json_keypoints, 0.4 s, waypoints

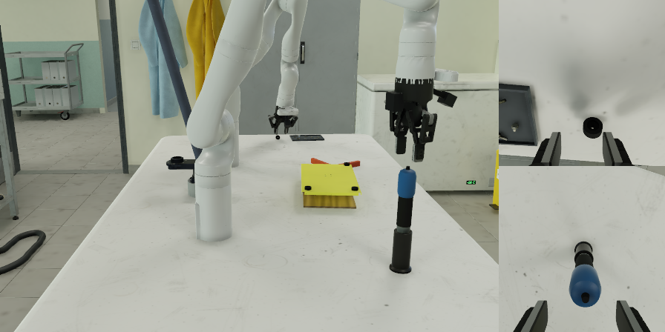R 488 -522 1037, 0 0 -100, 28 -96 0, 59. L 287 732 811, -8 46 -88, -98 -18 0, 37. Camera 166 -1569 1303, -1 96 -28, 100 1 -1
{"right": {"points": [487.9, -522.8, 1156.5, 477.1, -484.5, 1036.7, 499.0, -560.0, 1036.4]}, "left": {"points": [296.4, 677.1, 917.1, 258.7, 727.3, 811.0, 314.4, 737.2, 811.0]}}

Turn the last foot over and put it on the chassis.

{"left": {"points": [288.2, 677.6, 909.9, 250.6, 727.7, 803.8, 306.2, 737.7, 803.8]}}
